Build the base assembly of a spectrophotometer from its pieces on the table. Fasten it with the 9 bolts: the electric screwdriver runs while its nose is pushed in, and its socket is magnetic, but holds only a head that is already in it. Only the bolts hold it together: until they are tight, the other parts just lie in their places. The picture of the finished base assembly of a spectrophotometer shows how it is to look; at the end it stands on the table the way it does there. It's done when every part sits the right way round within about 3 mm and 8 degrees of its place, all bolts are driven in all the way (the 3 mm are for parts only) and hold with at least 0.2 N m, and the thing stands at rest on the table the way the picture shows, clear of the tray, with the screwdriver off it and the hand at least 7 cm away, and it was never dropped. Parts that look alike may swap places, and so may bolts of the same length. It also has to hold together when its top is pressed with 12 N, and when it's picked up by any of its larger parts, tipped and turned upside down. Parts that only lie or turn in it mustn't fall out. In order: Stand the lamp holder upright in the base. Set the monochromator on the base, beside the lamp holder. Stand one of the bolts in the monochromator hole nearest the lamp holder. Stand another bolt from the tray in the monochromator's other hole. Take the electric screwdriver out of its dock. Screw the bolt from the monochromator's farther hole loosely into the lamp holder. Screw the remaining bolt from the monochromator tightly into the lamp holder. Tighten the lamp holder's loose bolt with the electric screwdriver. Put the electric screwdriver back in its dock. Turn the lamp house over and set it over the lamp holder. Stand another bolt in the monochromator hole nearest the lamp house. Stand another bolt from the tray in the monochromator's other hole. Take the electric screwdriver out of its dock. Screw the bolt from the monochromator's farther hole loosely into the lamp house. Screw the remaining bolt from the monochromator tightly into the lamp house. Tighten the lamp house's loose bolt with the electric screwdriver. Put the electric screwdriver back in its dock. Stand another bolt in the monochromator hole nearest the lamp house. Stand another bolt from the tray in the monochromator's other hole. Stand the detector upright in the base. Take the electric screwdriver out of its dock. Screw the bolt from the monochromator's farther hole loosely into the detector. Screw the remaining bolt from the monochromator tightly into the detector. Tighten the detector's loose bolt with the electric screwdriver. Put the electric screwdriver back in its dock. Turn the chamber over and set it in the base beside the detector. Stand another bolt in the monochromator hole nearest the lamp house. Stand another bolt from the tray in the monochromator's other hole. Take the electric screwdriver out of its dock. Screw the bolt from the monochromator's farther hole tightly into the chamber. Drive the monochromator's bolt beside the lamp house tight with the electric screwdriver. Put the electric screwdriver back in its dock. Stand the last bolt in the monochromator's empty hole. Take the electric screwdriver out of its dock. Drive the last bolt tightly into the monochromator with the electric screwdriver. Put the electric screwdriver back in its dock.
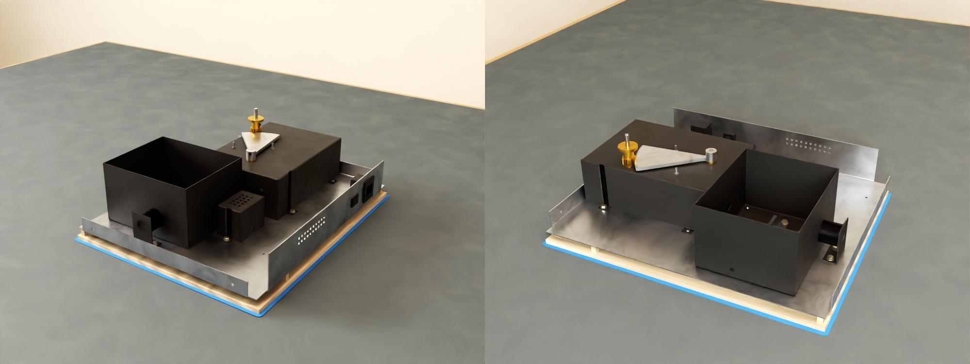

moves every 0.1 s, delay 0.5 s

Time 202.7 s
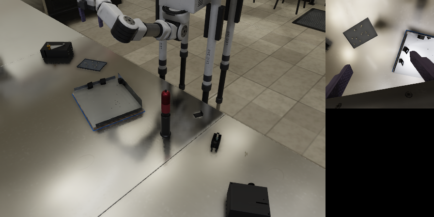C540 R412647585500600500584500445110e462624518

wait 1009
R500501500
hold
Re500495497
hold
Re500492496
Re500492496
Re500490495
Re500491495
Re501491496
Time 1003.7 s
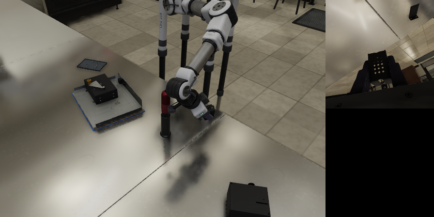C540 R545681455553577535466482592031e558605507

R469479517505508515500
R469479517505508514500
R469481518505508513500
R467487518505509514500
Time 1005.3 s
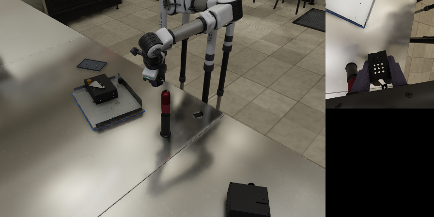C540 R493666484504590543537459583031e564602511

R472525519505508514500
R472525519505507514500
R472525519505506514500
R471524519504506515500
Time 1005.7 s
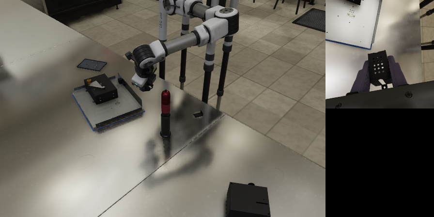C540 R480677491493587549554462575031e562614508

R470524518504506517500
R470523518505506517500
R471522518505505517500
R473520516504504516500
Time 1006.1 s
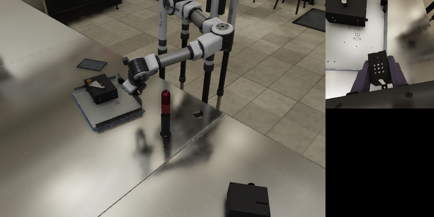C540 R468688499482581556569470566031e559628506

R479517512503503513500
R486512509502502509500
R492507505501501506500
hold
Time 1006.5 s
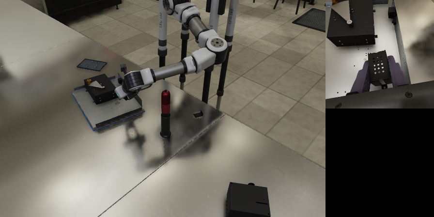C540 R455698507469571563581485557031e554645507

R499500500
hold
hold
hold
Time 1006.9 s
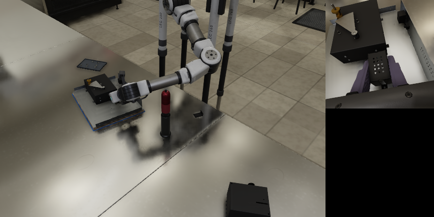C540 R445706513459561568585498552031e550657510

hold
hold
hold
hold
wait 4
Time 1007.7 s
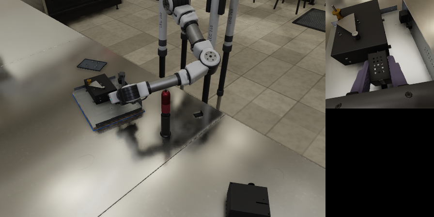C540 R444706513458560569585500552031e550658511

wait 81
R500501499
R500503499
R500505499
R500507498500501500500
R500507498
R500506499
R501504499
R501502499
hold
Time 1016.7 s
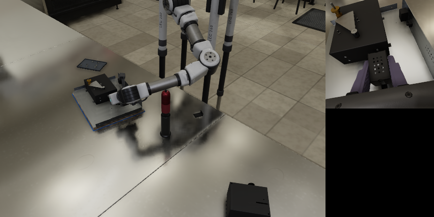C540 R444708513458560569586500552031e549659511

hold
hold
R500500500
hold
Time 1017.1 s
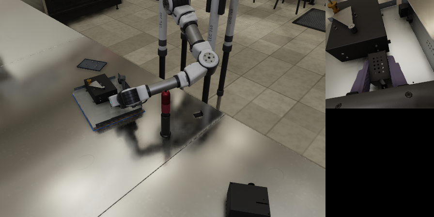C540 R444710512459560569586500551031e548660511

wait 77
R500500501
R500500502
hold
hold
hold
hold
hold
hold
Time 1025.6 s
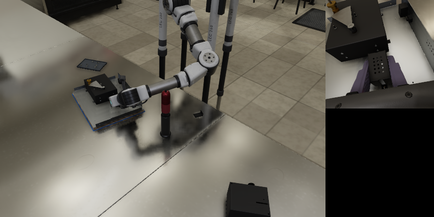C540 R444710512459560569586500551031e549660511

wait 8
R500501500
R500502500
R499504500
R500500500
hold
hold
hold
hold
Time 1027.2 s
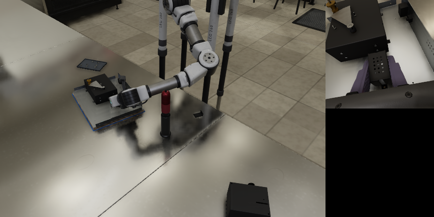C540 R444711512459559569586501551031e549660511

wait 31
R500500500500500500514
R500500500500500500507
hold
hold
hold
hold
hold
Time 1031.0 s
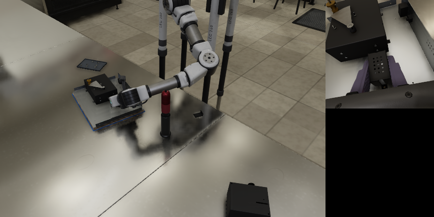C540 R444711512459560569586500551031e549660511

hold
hold
hold
hold
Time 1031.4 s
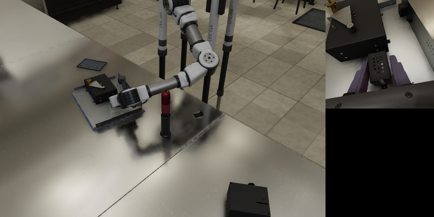C540 R444711512459559569586500551038e549660511

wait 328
R501499499
R502497497
R504493492
R506489487
R509484483
R509480482
R507473485
R505468490
R504462494
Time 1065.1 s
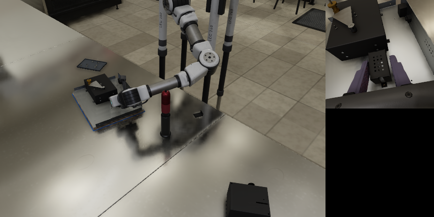C540 R445709511459560569586500551038e549659511

R502459497
R501458501
R500458502
R500457502
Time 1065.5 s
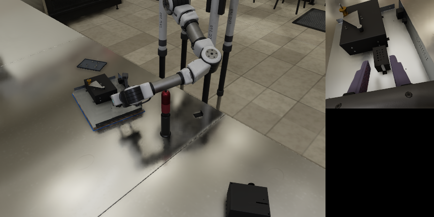C540 R449700504459560569586500551038e550654509

R500457501
R501461500
R501467500
R500477501e501486497
